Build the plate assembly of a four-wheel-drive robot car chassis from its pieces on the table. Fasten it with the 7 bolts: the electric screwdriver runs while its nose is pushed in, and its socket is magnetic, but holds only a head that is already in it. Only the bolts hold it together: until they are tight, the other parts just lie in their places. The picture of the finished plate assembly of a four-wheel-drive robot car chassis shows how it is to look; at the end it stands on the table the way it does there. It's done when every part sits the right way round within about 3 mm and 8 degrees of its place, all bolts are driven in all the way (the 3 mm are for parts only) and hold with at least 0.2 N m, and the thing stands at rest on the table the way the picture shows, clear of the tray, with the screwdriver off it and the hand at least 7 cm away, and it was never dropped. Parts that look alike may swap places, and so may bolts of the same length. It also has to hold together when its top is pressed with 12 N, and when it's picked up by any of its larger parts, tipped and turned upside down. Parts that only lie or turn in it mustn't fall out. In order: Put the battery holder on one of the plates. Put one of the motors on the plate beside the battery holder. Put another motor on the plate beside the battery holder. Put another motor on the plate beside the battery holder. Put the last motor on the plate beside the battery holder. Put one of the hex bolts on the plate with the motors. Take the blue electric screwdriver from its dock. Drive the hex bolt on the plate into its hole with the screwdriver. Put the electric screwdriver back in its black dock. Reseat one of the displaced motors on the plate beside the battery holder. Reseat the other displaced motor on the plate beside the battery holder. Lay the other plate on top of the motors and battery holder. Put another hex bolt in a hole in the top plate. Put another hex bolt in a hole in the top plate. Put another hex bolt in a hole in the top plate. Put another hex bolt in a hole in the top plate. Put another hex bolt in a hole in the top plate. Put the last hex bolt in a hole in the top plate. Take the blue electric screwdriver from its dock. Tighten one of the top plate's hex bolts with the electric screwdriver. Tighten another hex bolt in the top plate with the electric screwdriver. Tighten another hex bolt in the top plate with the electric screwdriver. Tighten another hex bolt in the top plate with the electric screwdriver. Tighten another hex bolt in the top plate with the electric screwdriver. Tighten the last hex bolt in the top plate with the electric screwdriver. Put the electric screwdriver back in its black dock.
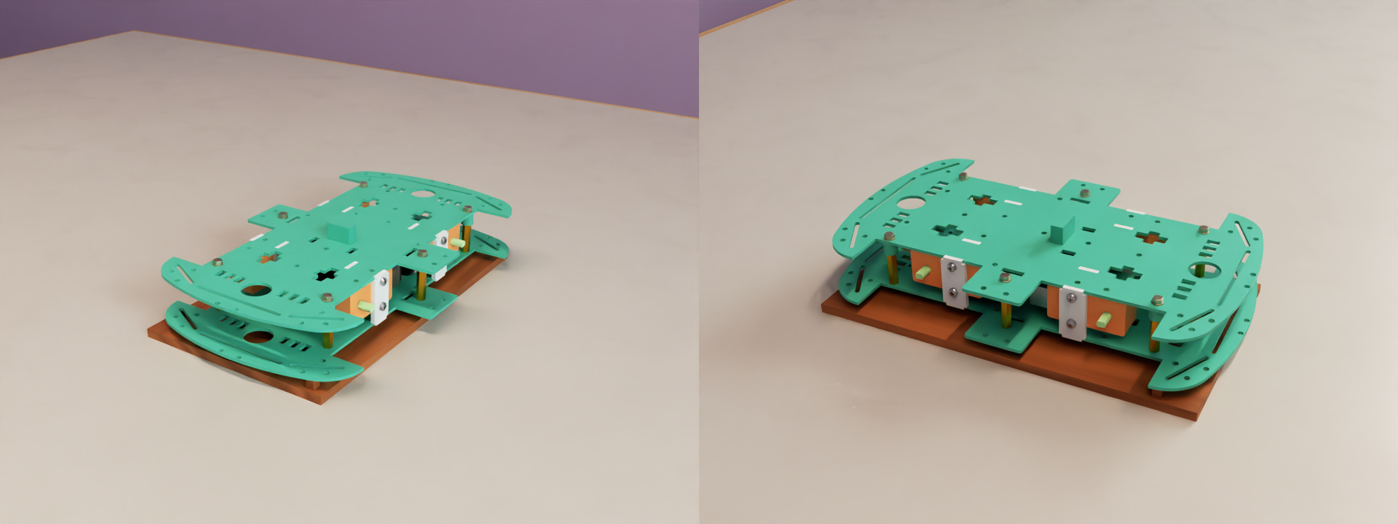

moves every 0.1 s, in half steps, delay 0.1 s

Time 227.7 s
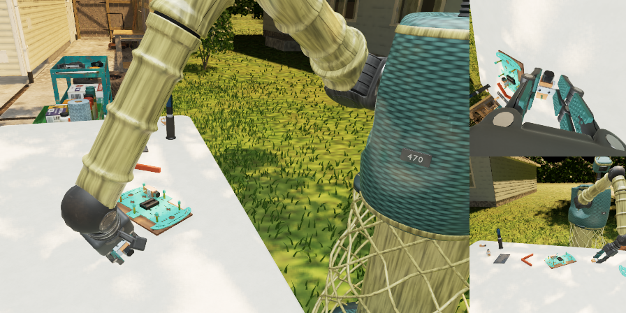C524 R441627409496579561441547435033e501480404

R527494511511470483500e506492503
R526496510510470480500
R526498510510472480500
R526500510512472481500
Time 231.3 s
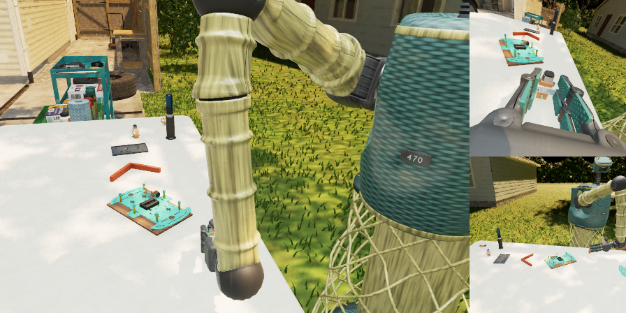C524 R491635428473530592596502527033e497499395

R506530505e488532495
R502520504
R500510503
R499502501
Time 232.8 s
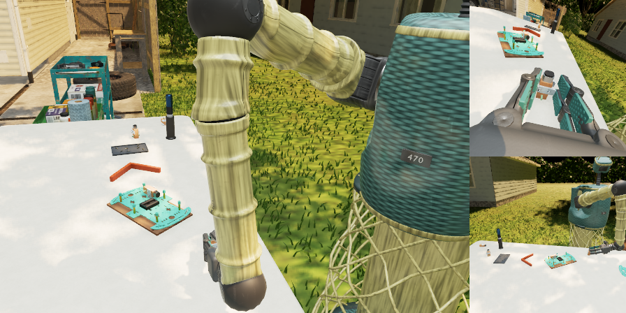C524 R491640429473529592596500528033e495504394

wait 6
R500502503
R499500501500500500515
R499500501500500500503
hold
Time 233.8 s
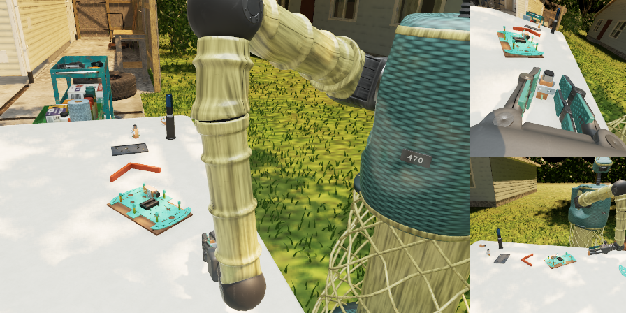C524 R491640430473529592596500528045e495504394

R503498500500500500494
hold
hold
R500500500500500500504
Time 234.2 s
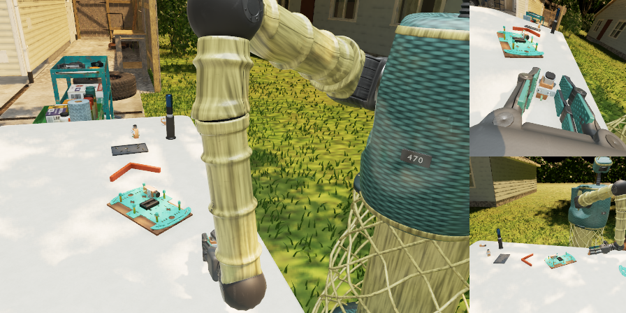C524 R491640430473529592596500528039e496504394

hold
hold
R500500500500500500503
R500500500500500500513
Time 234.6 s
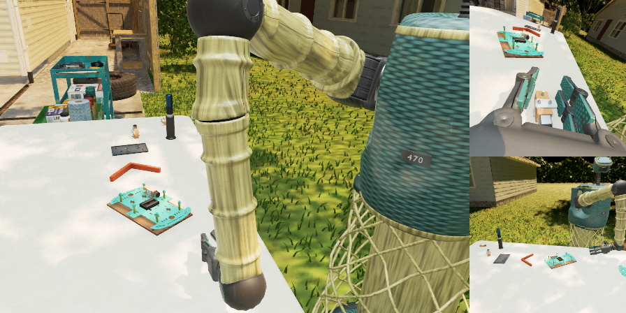C524 R491640430473529592596500528046e496504394

hold
hold
hold
hold
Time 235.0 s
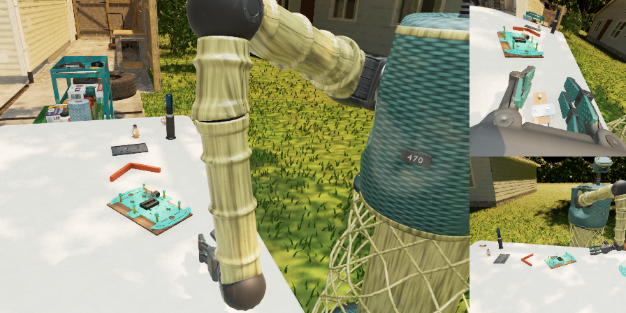C524 R491640430473529592596500528056e496504394

hold
hold
hold
hold
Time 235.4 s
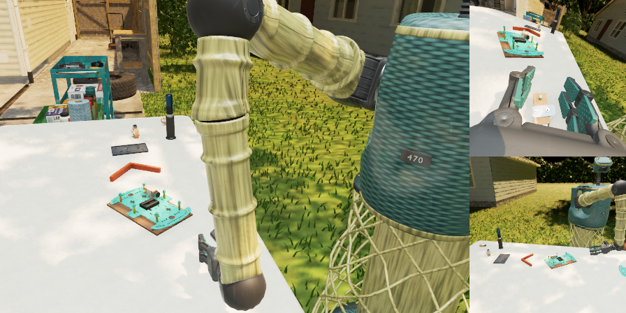C524 R491640430473529592596500528056e496504394

hold
hold
hold
hold
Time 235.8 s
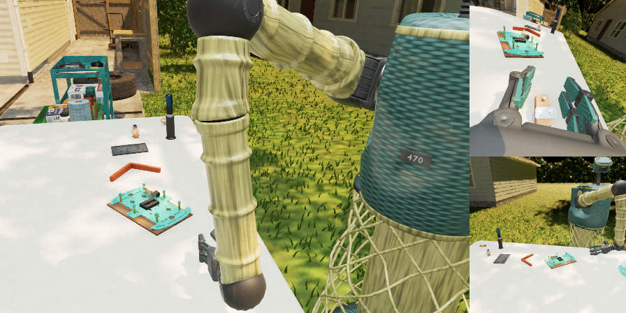C524 R491640430473529592596500528056e496504394

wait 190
R501500499
R503498494
R504494487
R507492477
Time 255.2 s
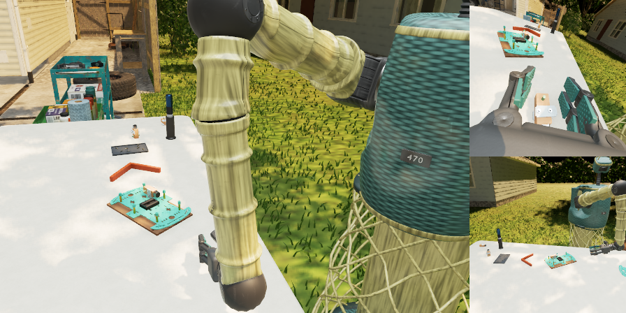C524 R491639428473529592596500528056e496504394

R509488470
R508474467e510480501
R507456469
R505438477
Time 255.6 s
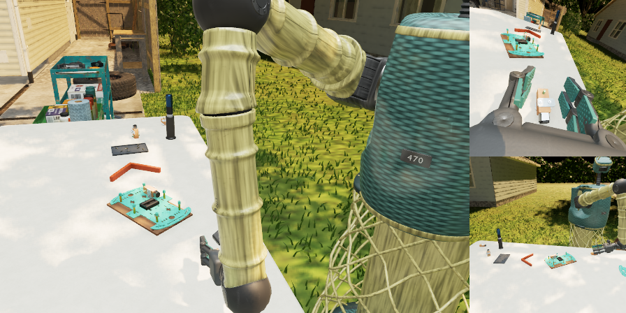C524 R493634422473529592596500528056e499499394

R504430487497502500490e510436528
R500438497493508502500
R492454503487514502500
R489474506483520501500
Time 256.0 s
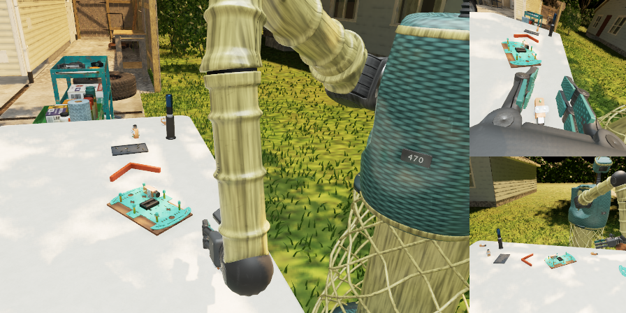C524 R492621420478535591597502523046e499486402

R488490508479524502500
R486498509479526502500
R486498506480528504500e459480566
R486498506482530502500
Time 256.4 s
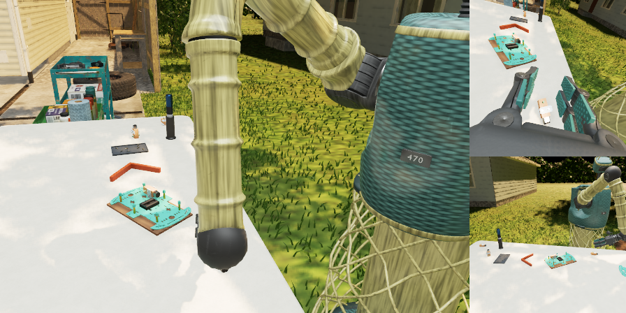C524 R490620422494548588600506504046e492480415

R485498508480532501500
R483498509483534501500
R483498509486536501500
R485498508487536499500
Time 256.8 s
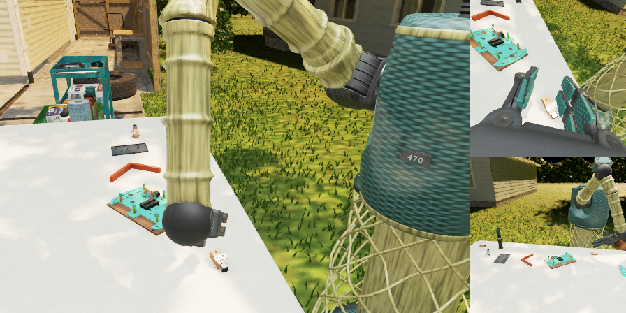C524 R486619423515559580597506478046e484477429

R488498508489534498500
R488500508491534498500e462508565
R486500506494536495500
R485500508495538493500
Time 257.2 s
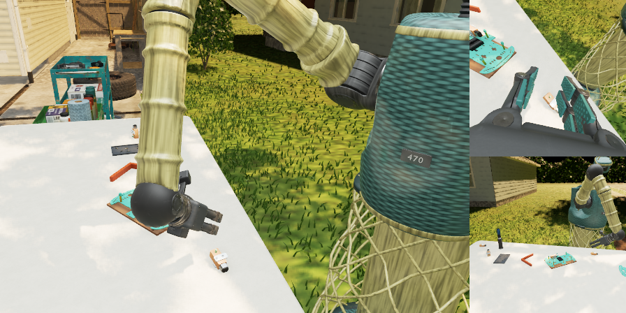C524 R484619425536563569588502453046e476478443

R483500506498536493500
R485502508501536493500
R488504508502536491500
R486506509504536490500
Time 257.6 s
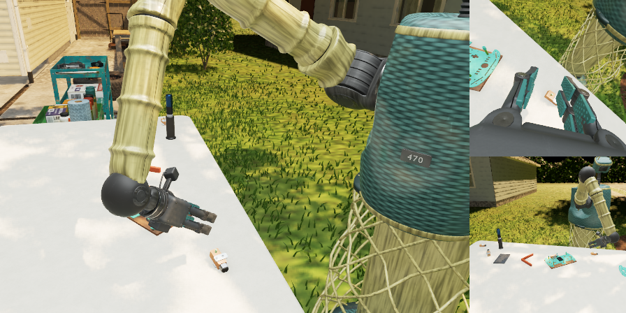C524 R480620427556561556572497431046e470482454

R485508508505534488500e468538544
R485512505506532487500
R486514506509532484500
R486520506512532484500
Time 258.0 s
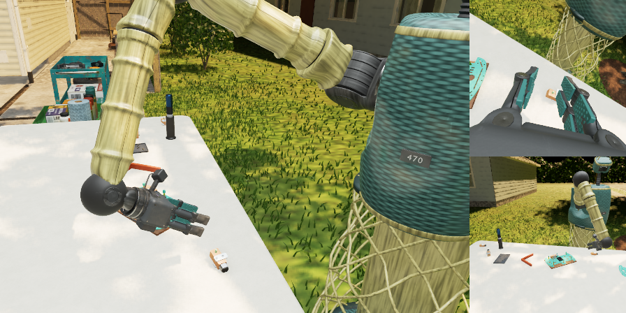C524 R477622428574552543552495415046e464491462

R487526505512530484500
R489532506512528484500
R489534506512524484500
R492536503511518488500
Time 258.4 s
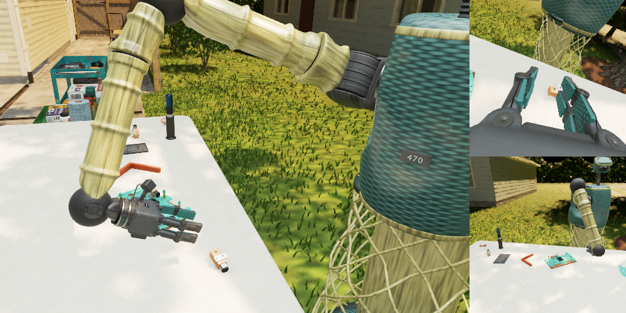C524 R474628429587538530533498406046e458503464

R496536502507512493500
R499528501503506497500
R501518501
R500508500
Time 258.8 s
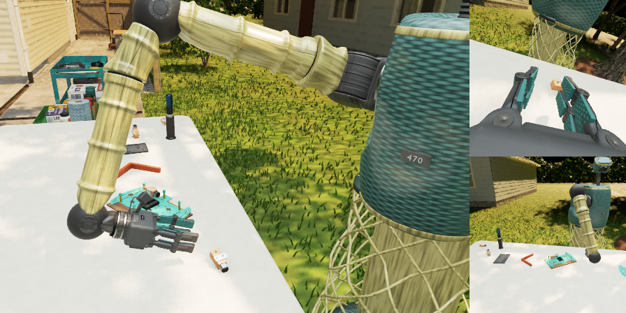C524 R473635430590534526528500404046e456510462

hold
hold
hold
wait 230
R503496500
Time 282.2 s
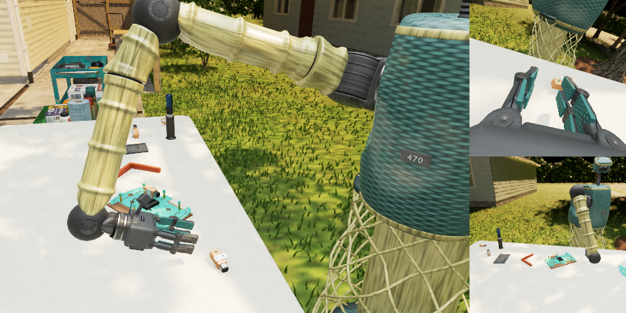C524 R473635430590534526528500404046e456510462

R506492500500500500504
R504484498499498501500
R503478497496494504500e503478511
R505476494492490509500
